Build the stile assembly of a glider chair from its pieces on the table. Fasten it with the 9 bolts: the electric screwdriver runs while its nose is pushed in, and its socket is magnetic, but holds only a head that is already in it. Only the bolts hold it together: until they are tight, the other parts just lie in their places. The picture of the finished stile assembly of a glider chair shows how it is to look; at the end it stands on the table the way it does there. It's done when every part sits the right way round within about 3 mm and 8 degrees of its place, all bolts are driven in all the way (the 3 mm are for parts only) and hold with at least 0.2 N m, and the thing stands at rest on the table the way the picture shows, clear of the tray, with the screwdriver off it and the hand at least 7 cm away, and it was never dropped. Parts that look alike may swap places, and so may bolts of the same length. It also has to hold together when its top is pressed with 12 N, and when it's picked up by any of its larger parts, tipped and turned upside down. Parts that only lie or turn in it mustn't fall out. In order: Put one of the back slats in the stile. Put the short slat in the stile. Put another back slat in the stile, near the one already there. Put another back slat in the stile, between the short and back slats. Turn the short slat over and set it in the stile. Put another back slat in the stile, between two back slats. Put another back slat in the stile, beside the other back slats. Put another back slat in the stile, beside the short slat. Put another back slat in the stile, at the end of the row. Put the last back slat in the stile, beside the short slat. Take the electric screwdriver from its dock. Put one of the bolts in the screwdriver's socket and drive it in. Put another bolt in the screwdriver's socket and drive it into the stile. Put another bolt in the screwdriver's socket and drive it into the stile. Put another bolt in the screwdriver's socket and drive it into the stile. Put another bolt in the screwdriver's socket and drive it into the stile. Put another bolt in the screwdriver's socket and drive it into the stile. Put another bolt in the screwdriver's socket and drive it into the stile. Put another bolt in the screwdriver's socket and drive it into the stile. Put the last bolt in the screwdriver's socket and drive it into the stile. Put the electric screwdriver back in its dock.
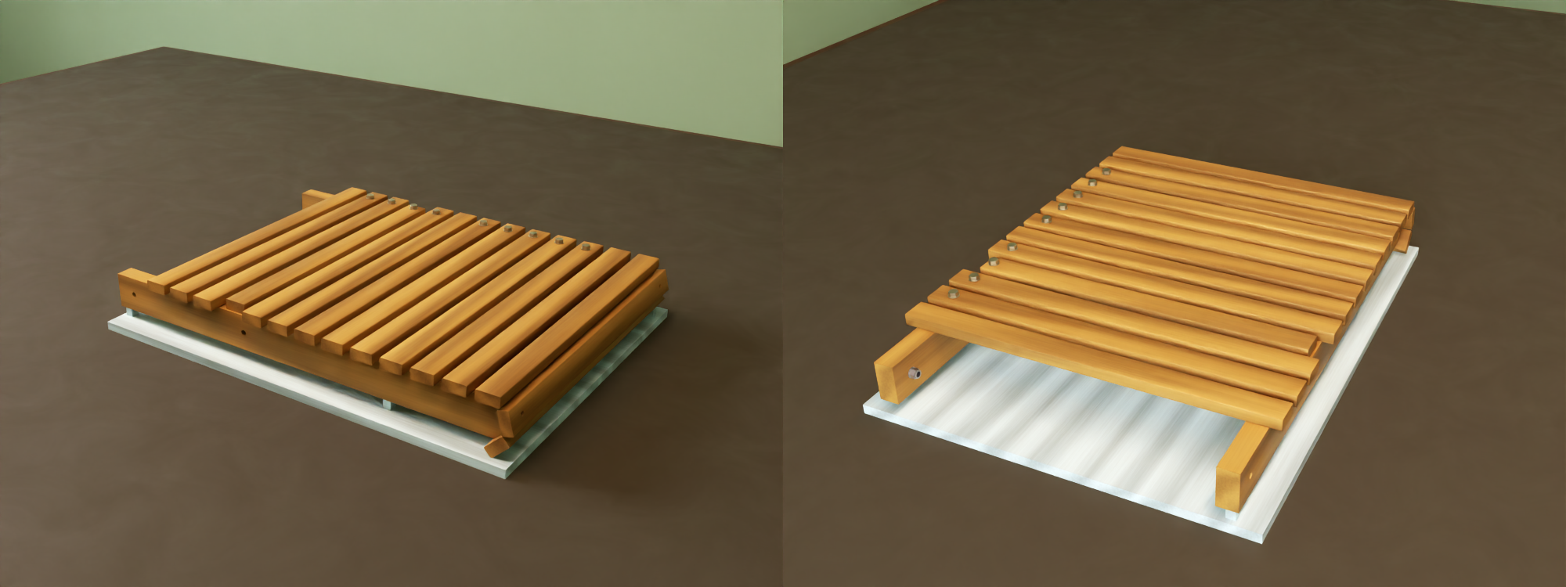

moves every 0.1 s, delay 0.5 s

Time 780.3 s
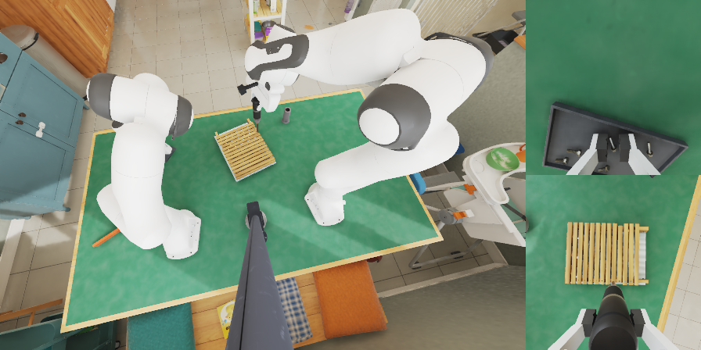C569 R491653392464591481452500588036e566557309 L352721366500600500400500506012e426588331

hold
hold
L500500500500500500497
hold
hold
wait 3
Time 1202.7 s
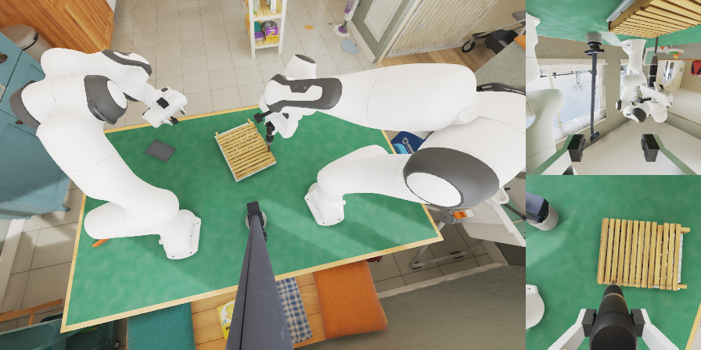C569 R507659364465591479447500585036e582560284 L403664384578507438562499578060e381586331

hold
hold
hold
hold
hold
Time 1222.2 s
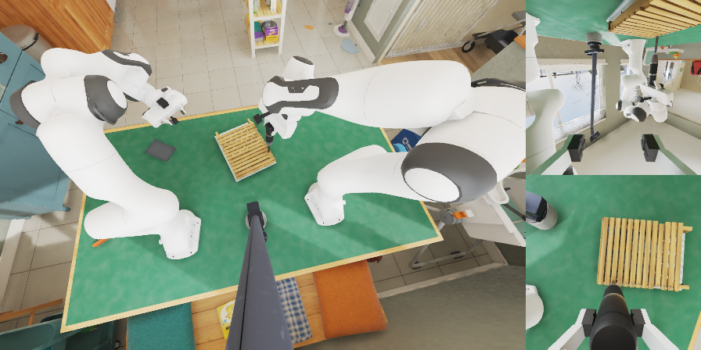C569 R506661364466592478447501585036e581560286 L403664384578507438562499578060e381586331

hold
hold
Re497500498
hold
hold
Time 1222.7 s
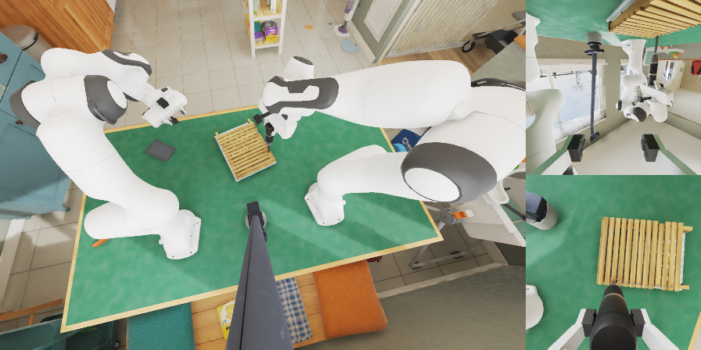C569 R506661364466592478447501585036e581559286 L403664384578507438562499578060e381586331

R500504500
hold
hold
hold
hold
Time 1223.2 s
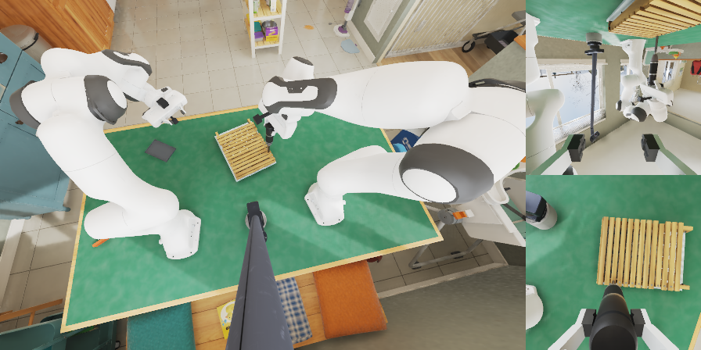C569 R506661364466592478447501585036e580560286 L403664384578507438562499578060e381586331

R500504500
hold
hold
hold
hold
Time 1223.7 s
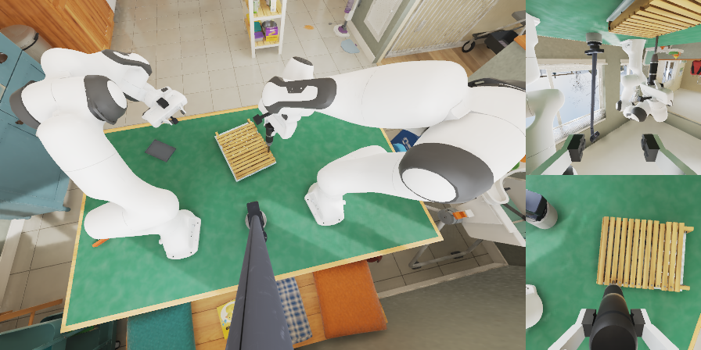C569 R506661364466592478447501585036e580559286 L403664384578507438562499578060e381586332

hold
hold
hold
hold
R500501500
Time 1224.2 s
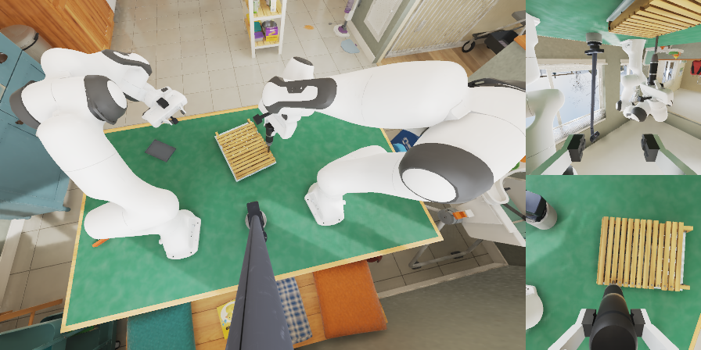C569 R506661364466592478447501585036e580560286 L403664384578507438562499578060e381586332

R500499500
R500498500
hold
hold
R500503500
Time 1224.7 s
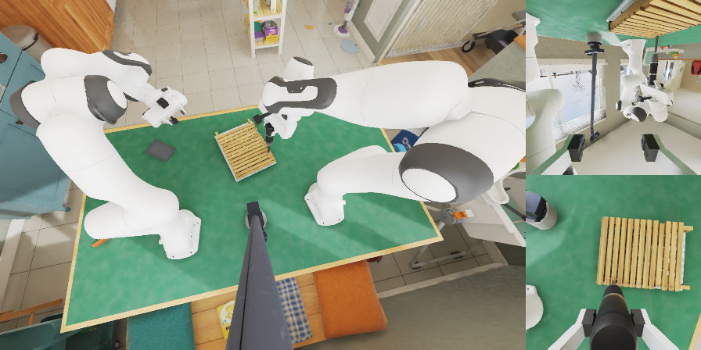C569 R506661364466592478447501585036e580560286 L403664384578507438562499578060e381586332

R500505500
R500506500
R500506500
R500506500
R500506500
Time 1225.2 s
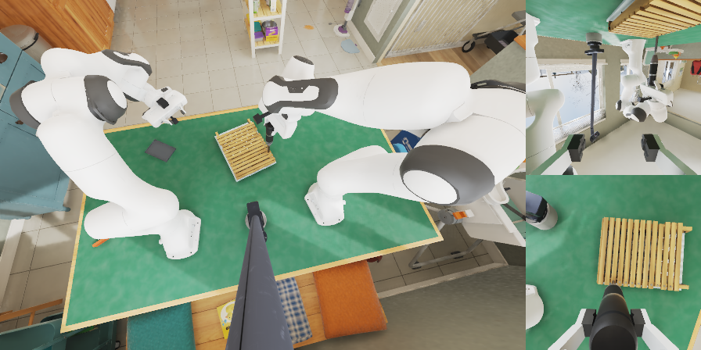C569 R506661364466592478447501585036e581560285 L403664384578507438562499578060e381586331

R500504500
R500502499502498501500
R500500499502497501500
R500498500501497500500
R500499501
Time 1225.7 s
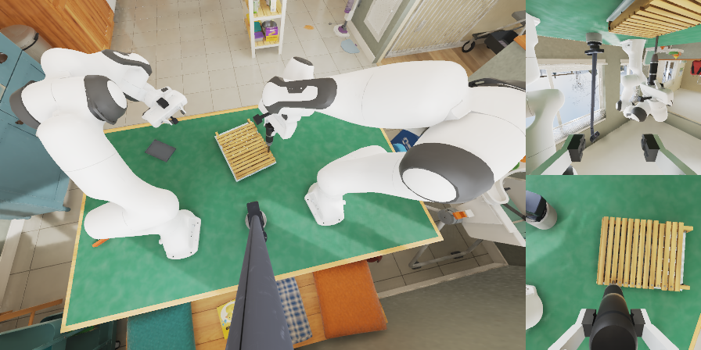C569 R506661364466592478447501585036e580559286 L403664384578507438562499578060e381586332

hold
hold
hold
hold
hold
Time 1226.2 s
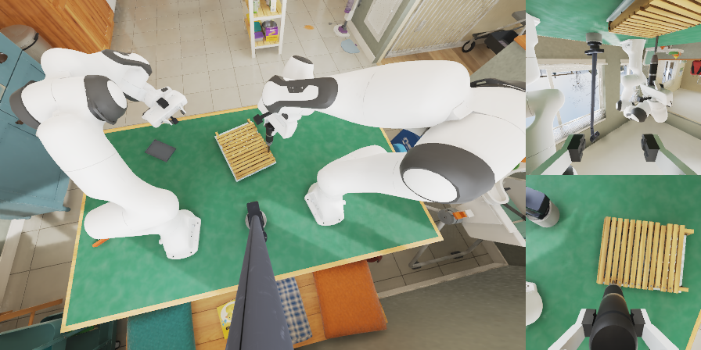C569 R506660364467592477444500583036e581560286 L403664384578507438562499578060e381586331

hold
hold
hold
hold
hold
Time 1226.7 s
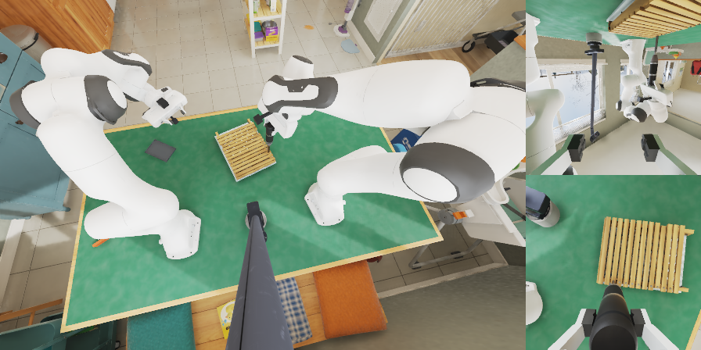C569 R506660364467592477444500583036e581560286 L403664384578507438562499578060e381586331

hold
hold
hold
hold
hold
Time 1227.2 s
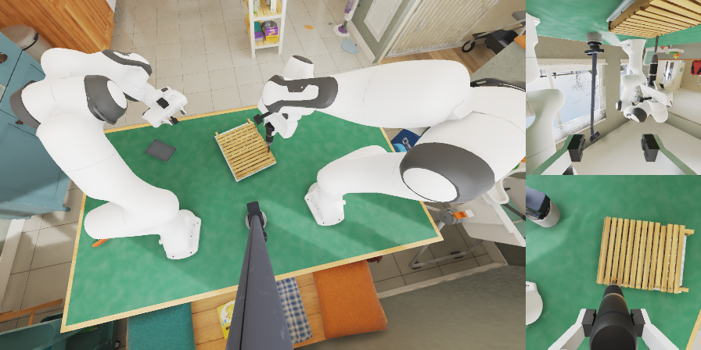C569 R506660364467592477444500583036e581560286 L403664384578507438562499578060e381586331

hold
hold
hold
hold
hold
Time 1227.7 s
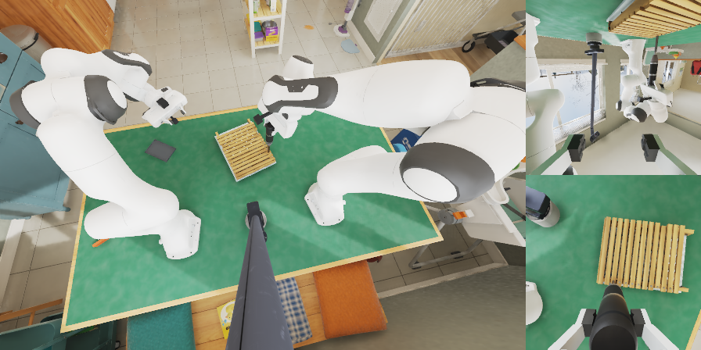C569 R506660364467592477444500583036e581560286 L403664384578507438562499578060e381586331

hold
hold
hold
hold
hold
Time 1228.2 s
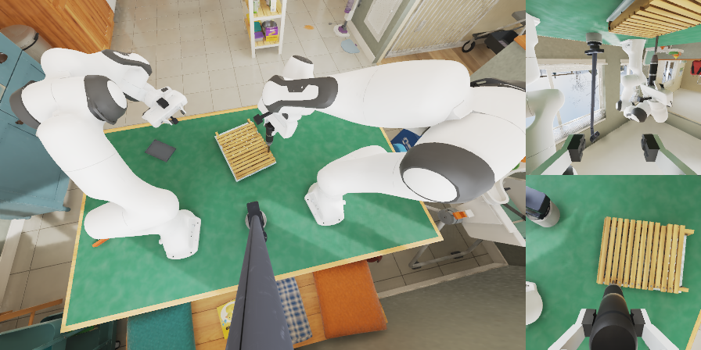C569 R506660364467592477444500583036e581560286 L403664384578507438562499578060e381586331

hold
hold
hold
hold
hold
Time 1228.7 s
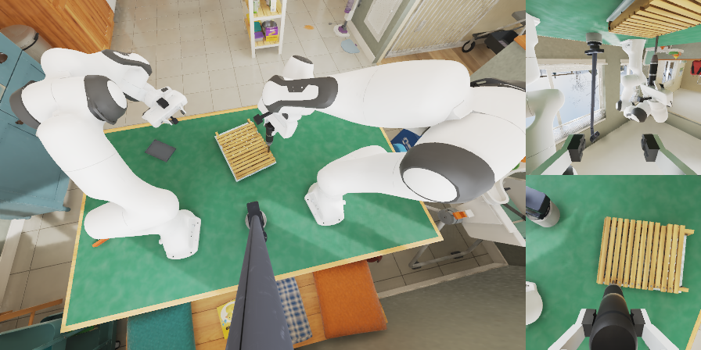C569 R506660364467592477444500583036e581560286 L403664384578507438562499578060e381586331

hold
hold
R500500500
R500499500
R500498500
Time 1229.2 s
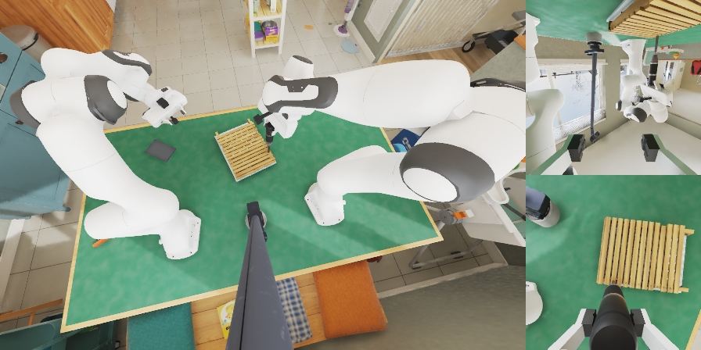C569 R506660364467592477444500583036e581560286 L403664384578507438562499578060e381586331

R500497500
R499496501
R499496501
hold
R501498500501500501500
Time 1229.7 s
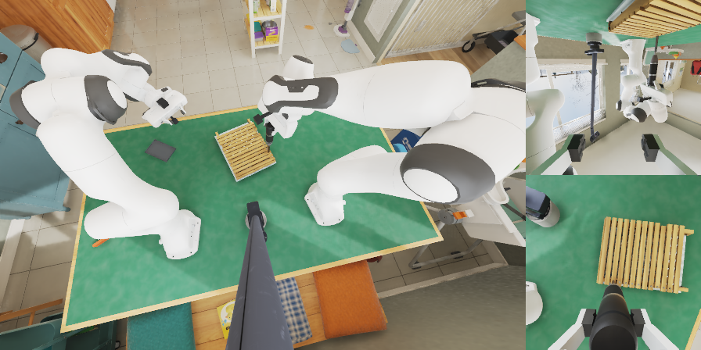C569 R506660364467592478444500583036e581560286 L403664384578507438562499578060e381586331

hold
hold
hold
hold
hold
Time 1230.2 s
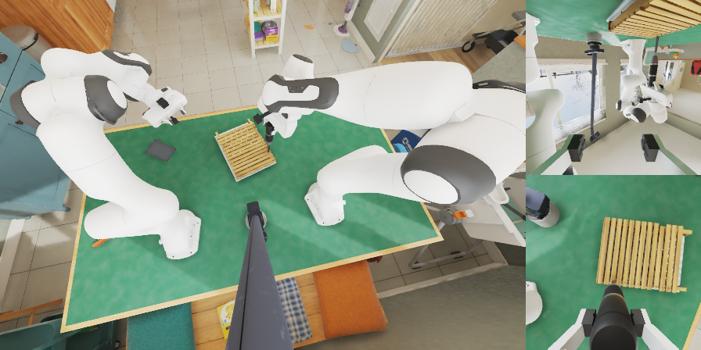C569 R506659364467592478444499583036e581560285 L403664384578507438562499578060e381586331

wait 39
R500498500
R500492500
R500483500
R500475501500500500500
R500470501
R501468503
R502468506500501500500
R505472514500503500500
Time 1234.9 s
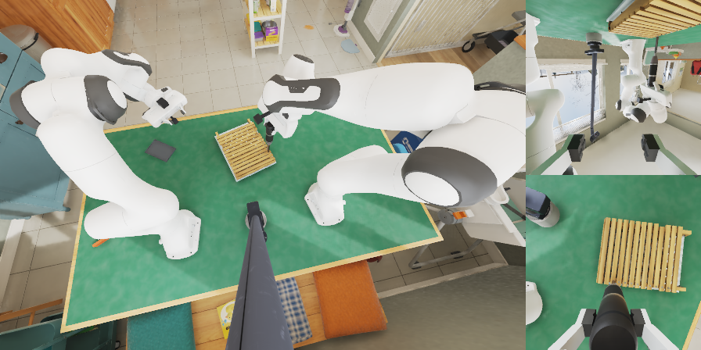C569 R506657364467592478444499583036e582561283 L403664384578507438562499578060e381586331

R508477523500505500500
R511485536500508500500e487494514
R514491545500510500500
R517496550500511499500
R519497552501512499500
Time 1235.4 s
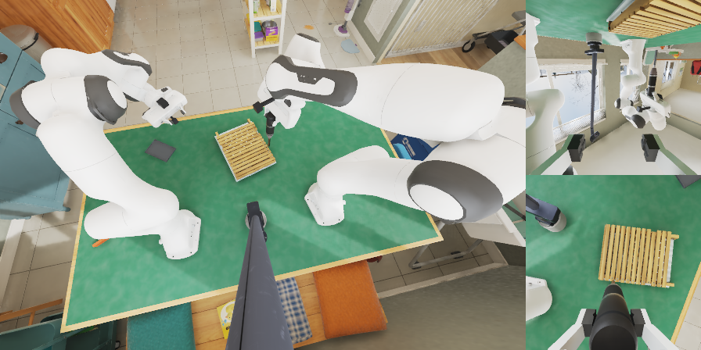C569 R507642366466592479445500584036e585562278 L403664384578507438562499578060e381586331

R521498551501512500500
R522498550501512500500
R524498549500513500500
R525498548500513501500
R526498546501512501500
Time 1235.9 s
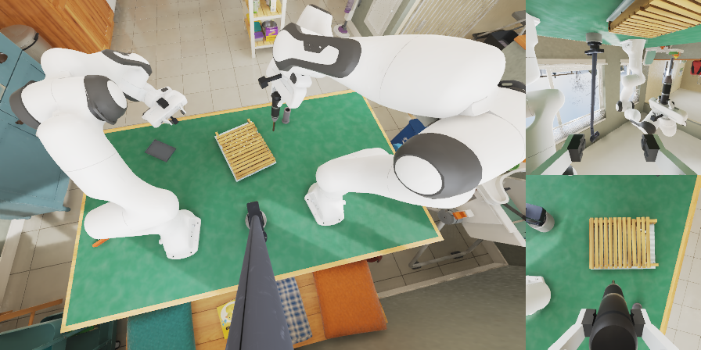C569 R514636387464592484459500591036e578558290 L403664384578507438562499578060e381586331

R523500541501511500500
R517508531500509500500
R510516519500506500500
R504517509
R501512503
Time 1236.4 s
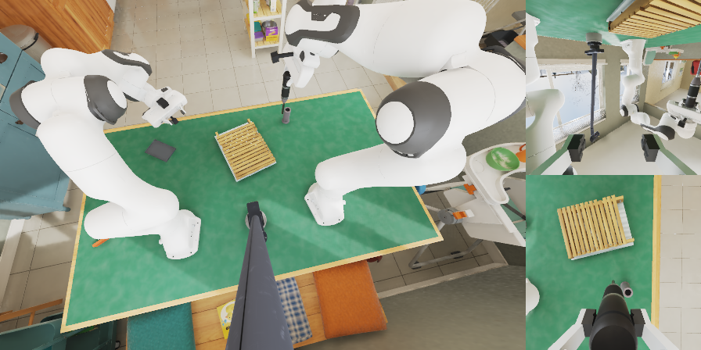C569 R526636414461592493481500598036e575557306 L403664384578507438562499578060e381586331

R500506499
R500502499
hold
hold
hold
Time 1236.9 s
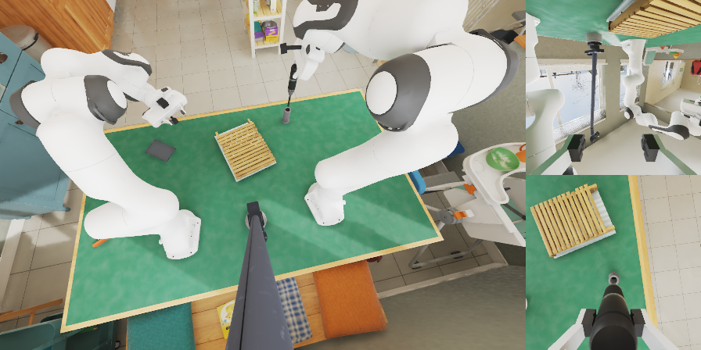C569 R533642426461592497493500600036e574557315 L403664384578507438562499578060e381586331

hold
R500498500
hold
hold
hold
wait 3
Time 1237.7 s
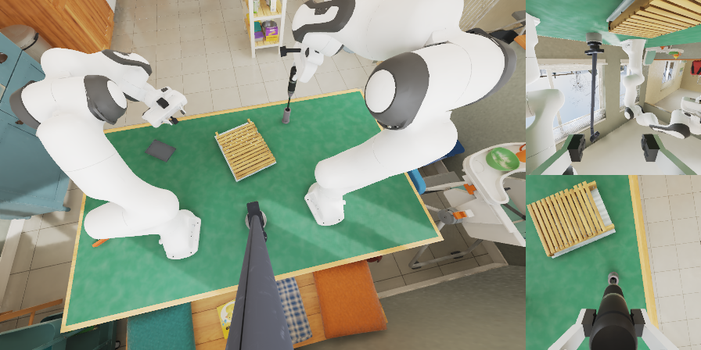C569 R533643426461592497493500600036e574557315 L403664384578507438562499578060e381586331

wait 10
R500502500
R500506500
R500511500
R501512500
R501517499
R501521500
R500525500
R501526500
R501526500
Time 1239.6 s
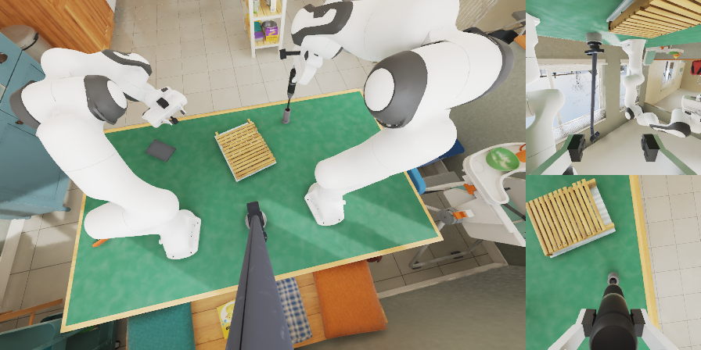C569 R533647425461592497493500600036e574557317 L403664384578507438562499578060e381586331

R501525500
R500521500
R500516500
R500511500
R500507499
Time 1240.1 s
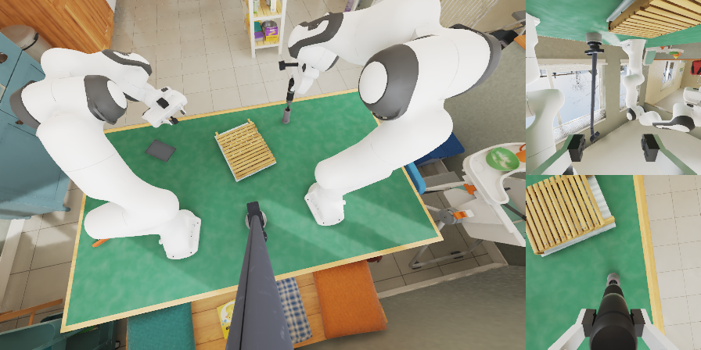C569 R533661426461592497493500600036e572558323 L403664384578507438562499578060e381586331

R500504500
R500502500
R500502500
R501501500
hold
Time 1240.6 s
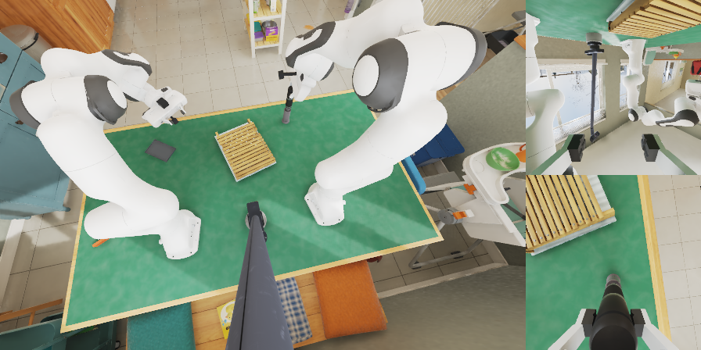C569 R533669425461592497493500600036e571559328 L403664384578507438562499578060e381586331

hold
hold
hold
hold
R500502500500500499526
hold
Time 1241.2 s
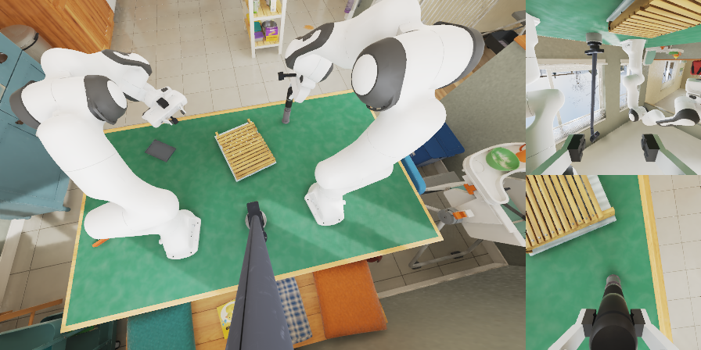C569 R533670426460592497493500600036e571559329 L403664384578507438562499578060e381586331

hold
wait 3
R500499500
R502495500
R504490500
R506486500
